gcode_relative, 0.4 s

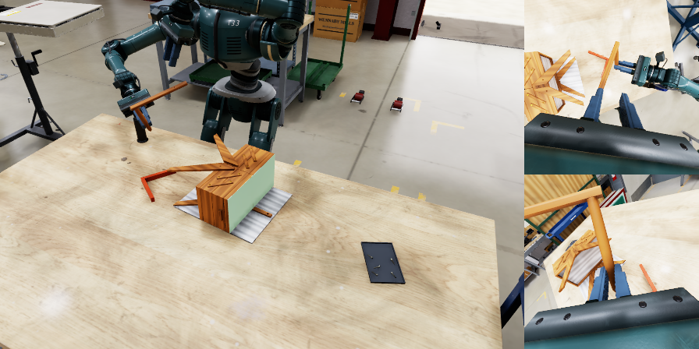R 531 -69 228, 50 77 -41, 73 -62 -28, 12. L 480 32 451, 19 -30 -94, -48 -86 18, 30. Base. Camera 1363 753 860, -72 -33 -61, -42 91 1

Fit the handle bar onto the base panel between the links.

T1 G91 G1 X-35.2 Y46.7 Z49.6 A5.8 B-12.0 C8.7 S0.3
T2 G91 G1 X-25.0 Y4.0 Z37.1 A10.9 B7.1 C8.9 S29.9
